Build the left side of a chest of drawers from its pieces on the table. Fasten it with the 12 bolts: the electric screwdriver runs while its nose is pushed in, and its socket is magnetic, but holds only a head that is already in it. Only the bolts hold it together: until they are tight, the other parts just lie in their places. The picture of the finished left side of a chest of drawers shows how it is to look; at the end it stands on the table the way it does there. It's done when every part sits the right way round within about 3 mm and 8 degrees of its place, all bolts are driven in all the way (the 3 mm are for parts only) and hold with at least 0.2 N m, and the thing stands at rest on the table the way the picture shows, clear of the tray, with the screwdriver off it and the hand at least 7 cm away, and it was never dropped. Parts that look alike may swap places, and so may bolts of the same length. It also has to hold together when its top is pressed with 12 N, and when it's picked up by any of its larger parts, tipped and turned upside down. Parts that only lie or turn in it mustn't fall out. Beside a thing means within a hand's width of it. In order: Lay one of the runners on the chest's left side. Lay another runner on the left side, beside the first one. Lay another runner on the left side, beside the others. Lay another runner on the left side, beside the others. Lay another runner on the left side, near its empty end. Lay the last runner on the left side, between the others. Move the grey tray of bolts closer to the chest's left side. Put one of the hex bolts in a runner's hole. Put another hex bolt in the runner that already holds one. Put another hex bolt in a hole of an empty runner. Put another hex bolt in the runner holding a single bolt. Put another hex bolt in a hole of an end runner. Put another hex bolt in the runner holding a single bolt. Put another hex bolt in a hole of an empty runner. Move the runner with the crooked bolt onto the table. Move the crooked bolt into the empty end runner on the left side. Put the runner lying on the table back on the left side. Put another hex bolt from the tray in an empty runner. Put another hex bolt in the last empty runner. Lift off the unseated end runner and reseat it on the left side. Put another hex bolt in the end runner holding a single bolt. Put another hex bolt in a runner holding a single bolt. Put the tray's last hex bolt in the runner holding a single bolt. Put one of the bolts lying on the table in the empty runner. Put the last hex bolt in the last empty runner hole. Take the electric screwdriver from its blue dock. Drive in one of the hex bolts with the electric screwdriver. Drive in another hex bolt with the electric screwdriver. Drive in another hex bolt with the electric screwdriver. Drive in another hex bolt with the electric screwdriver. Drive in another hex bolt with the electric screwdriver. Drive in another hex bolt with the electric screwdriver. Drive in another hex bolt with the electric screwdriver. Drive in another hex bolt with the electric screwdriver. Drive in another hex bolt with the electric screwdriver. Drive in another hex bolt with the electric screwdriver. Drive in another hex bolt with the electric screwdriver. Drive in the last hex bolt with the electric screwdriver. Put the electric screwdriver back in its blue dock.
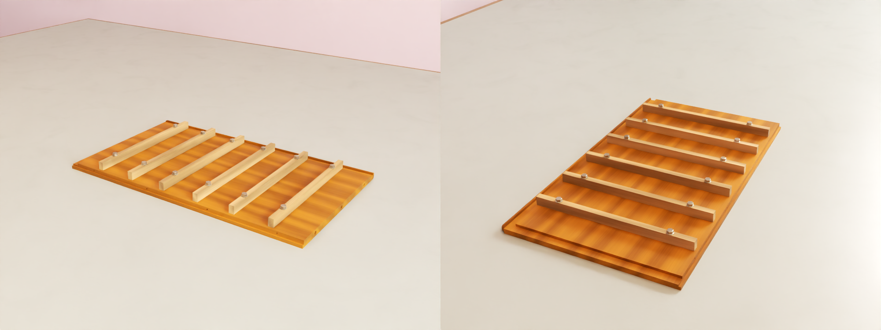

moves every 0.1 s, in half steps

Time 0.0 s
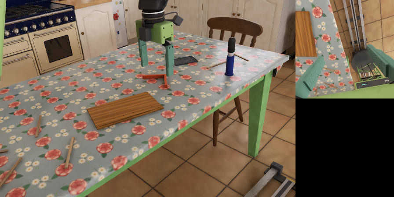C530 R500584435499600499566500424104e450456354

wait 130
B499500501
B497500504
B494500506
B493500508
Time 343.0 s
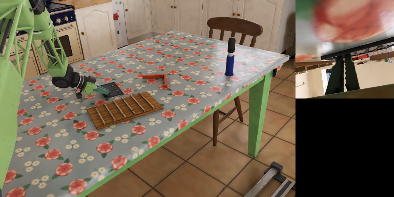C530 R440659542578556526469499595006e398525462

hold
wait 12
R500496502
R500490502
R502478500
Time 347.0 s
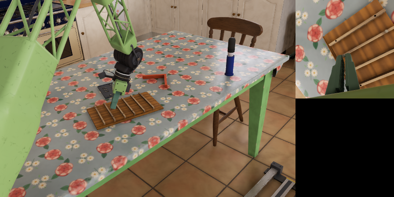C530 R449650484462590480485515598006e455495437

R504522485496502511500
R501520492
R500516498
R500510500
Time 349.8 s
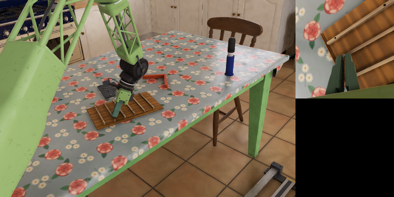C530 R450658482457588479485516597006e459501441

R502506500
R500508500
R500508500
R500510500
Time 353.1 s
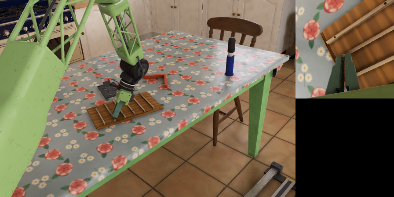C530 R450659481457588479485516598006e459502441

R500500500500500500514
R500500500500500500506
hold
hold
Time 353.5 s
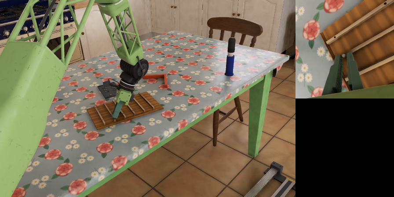C530 R450659481457588479485516598012e459502441

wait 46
R500496502
R500490502
R500480502
R499472504502500498500
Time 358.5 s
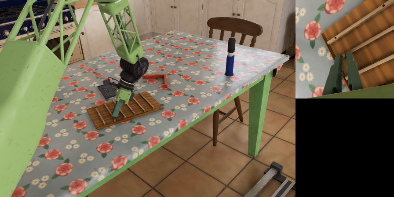C530 R450657482457588479485516598012e459500440

R498470512503498491500
R497472521504496485500
R495482531504496477500
R496492539506496471500
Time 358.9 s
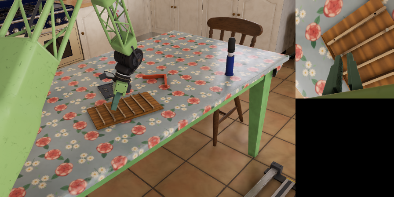C530 R450651486467592481484515598012e453495438

R493500546507494467500
R494504550509492464500
R492502552508492462500
R494504552508494462500
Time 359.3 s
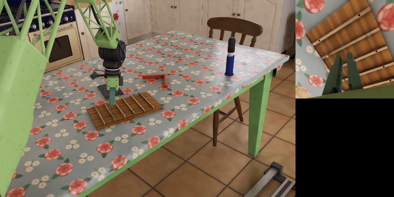C530 R448651496492598484483514598012e441494440

R494502550509494464500
R496502549509494464500
R494502552508494462500
R494504554510492462500
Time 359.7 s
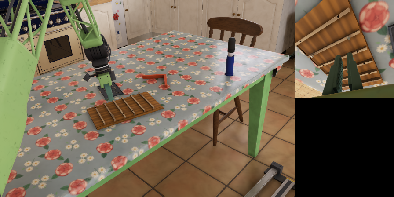C530 R447651507519598490483513598012e428496444

R492502552510492462500
R492500552508494462500
R492502552508494462500
R494504552508492462500
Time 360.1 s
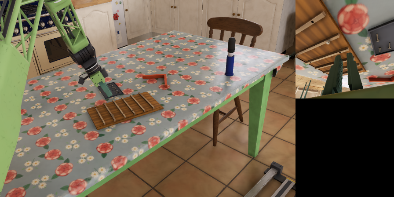C530 R446651517541591497481512598012e417502449

R494502552508492462500
R492502552508494462500
R492502554508494462500
R494500552508492462500
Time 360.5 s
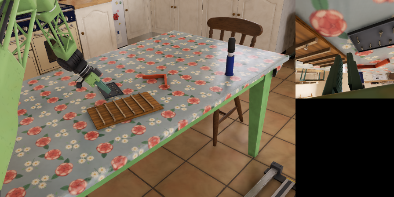C530 R444651529566575505479511597012e406511455

R494498550509494464500
R494498541509494468500
R495498531506496475500
R497498521503496483500
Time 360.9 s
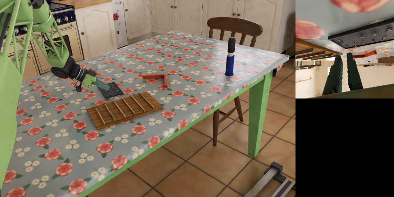C530 R442651538580558512478511597012e399521460

R500498512502498489500
hold
hold
hold
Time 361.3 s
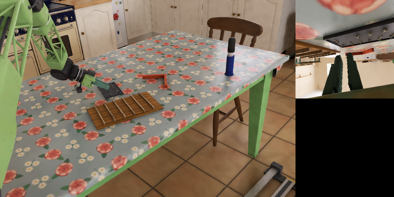C530 R442651540583554513478511597012e397523461

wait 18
R499502506500498502500
R498504512502496502500
R498508525504492501500
R498512539507488503500
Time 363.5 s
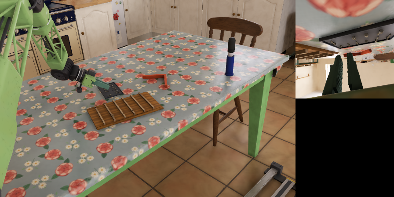C530 R442652542582555517474509596012e398524461

R497512547509484505500
R497512547509484505500
R501510544509486505500
R505512542507488503500
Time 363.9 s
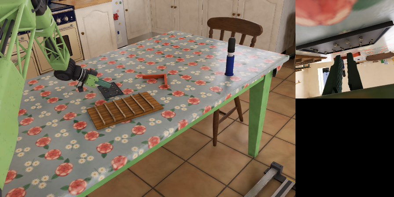C530 R441654552578556528464502593012e399526463

R509512531505490503500
R511514520
R511512508
R505512505
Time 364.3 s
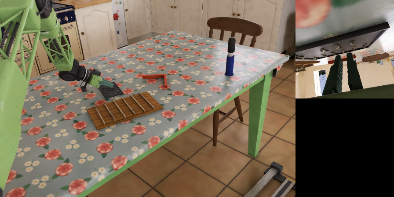C530 R443656557576557533460500592012e402529464

R502510502
R502508502
R502506502
R500506500
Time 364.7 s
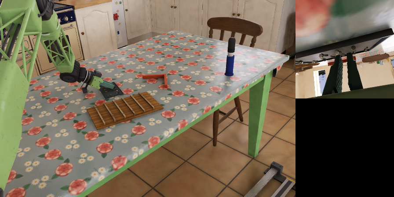C530 R444658558576557533460500592012e402531465

R500504500
hold
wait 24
R500502500500500500488
hold
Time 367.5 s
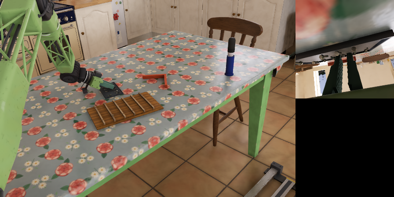C530 R444659558576556533460500592008e402531465

hold
hold
hold
hold
